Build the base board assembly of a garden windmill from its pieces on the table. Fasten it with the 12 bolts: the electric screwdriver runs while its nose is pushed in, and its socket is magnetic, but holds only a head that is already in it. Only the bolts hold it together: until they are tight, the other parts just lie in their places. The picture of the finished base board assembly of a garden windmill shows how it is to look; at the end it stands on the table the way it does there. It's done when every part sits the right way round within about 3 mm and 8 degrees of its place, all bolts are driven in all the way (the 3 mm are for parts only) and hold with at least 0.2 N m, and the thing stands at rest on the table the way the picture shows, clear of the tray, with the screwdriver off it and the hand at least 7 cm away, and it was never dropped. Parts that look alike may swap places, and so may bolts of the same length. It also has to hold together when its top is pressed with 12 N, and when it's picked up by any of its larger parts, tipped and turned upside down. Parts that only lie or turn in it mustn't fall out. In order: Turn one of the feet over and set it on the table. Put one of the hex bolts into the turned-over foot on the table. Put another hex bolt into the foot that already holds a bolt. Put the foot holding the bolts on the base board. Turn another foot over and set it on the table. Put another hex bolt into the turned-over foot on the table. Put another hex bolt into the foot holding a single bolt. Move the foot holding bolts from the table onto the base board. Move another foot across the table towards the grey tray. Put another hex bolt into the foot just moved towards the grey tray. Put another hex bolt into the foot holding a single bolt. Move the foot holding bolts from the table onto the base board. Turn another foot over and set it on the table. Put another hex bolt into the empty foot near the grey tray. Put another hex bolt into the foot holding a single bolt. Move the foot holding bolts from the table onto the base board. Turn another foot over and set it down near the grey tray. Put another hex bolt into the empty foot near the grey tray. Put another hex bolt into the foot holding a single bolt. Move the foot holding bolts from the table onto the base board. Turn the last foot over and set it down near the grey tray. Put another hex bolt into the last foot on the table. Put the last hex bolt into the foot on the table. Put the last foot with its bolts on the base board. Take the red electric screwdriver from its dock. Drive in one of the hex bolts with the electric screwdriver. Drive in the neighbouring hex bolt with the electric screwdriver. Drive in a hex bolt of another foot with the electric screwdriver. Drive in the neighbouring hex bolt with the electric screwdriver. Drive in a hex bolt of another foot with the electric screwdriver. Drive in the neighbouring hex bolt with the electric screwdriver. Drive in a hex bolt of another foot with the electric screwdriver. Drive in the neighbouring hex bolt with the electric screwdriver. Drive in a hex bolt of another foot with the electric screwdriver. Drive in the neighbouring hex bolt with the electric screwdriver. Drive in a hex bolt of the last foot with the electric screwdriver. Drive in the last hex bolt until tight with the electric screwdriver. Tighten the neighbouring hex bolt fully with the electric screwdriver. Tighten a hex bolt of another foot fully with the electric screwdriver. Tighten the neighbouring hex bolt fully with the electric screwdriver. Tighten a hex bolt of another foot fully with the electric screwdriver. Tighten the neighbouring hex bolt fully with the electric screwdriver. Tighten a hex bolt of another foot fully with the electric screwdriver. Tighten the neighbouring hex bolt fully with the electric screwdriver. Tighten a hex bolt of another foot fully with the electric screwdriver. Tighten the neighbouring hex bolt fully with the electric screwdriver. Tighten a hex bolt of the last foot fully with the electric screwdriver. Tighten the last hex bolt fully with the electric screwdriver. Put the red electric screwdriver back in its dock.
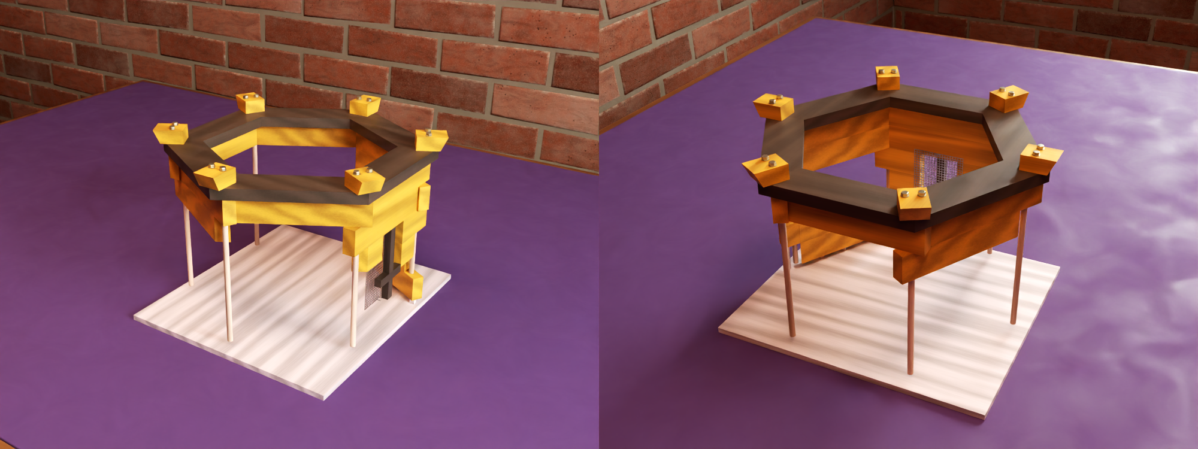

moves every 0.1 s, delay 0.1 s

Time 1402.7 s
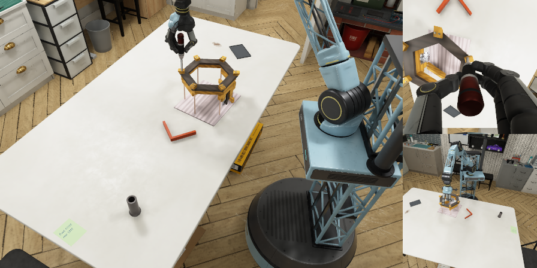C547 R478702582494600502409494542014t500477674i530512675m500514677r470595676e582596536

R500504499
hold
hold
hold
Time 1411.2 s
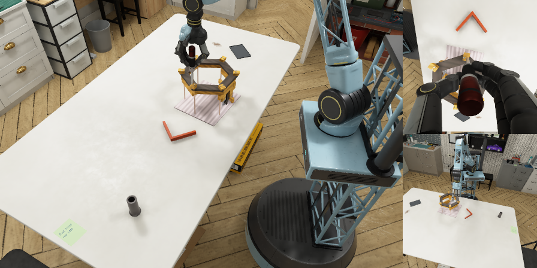C547 R491701554495600501409495542014t500477674i530512675m500514677r470595676e593581519

R500503500500500500500
hold
hold
hold
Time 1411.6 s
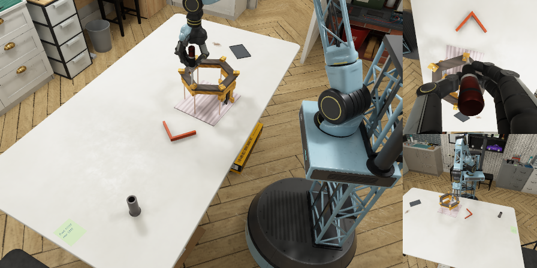C547 R491701554495600501409495542014t500477674i530512675m500514677r470595676e593581520

hold
R501503499
hold
hold
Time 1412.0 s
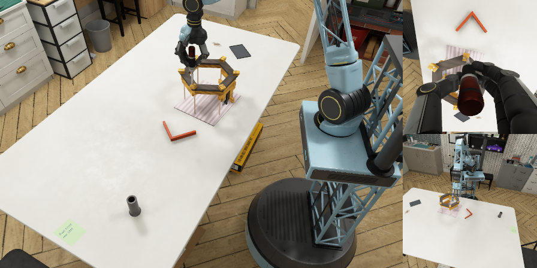C547 R491702554495600501409495542014t500477674i530512675m500514677r470595676e593581520

R500503500
hold
hold
hold
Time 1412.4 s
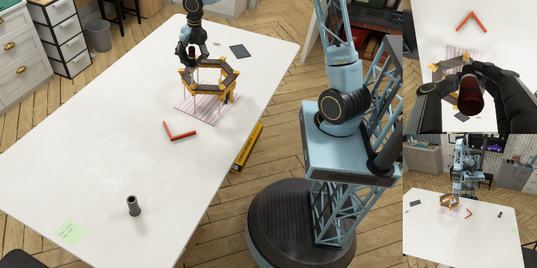C547 R491702554495600501409495542014t500477674i530512675m500514677r470595676e593581520

hold
hold
hold
R501503500
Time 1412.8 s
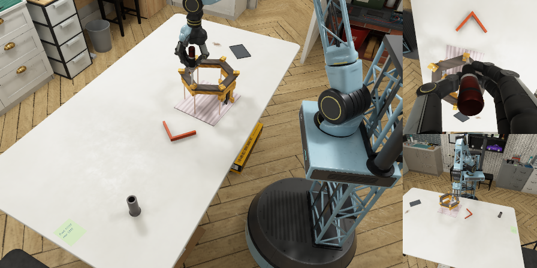C547 R491702554495600501409495541014t500477674i530512675m500514677r470595676e593581520

hold
R500504499
R500503499
hold
